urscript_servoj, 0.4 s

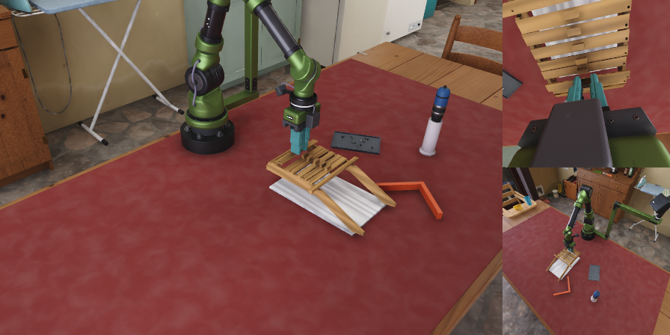R joints -13 11 -5 121 -14 56 -10, 333 48 110, 1 -1 -100, 5 -100 1, 17. Camera 985 -755 771, -59 56 -58, 69 73 1
servoj([-0.2296, 0.1947, -0.0920, 2.1093, -0.2420, 0.9821, -0.1764])
rq_move(208)

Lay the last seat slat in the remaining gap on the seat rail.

servoj([-0.2292, 0.2214, -0.0891, 2.1264, -0.2229, 0.9286, -0.1602])
rq_move(218)
